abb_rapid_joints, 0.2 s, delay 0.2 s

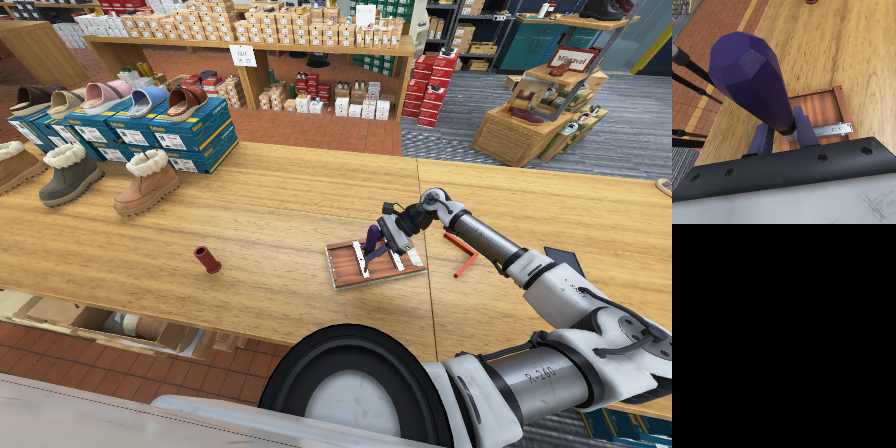R joints 76 88 -101 109 -48 76 89, 609 -23 148, -30 67 -68, 91 40 0, 27. Torso joints 665. Base. Head 9 50. Camera 246 12 693, 64 10 -76, 16 -99 0
MoveAbsJ [75.9,87.7,-101.1,108.8,-47.5,76.1,89.4], vmax, fine, tool0;
g_MoveTo 27.3;
Set_torso [665.1];
Set_base [0.0,0.0,0.0];
Set_head [9.0,49.9];

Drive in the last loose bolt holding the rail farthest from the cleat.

MoveAbsJ [76.1,87.5,-101.3,109.0,-47.8,75.4,89.7], vmax, fine, tool0;
g_MoveTo 0.0;
Set_base [0.0,-0.1,0.0];
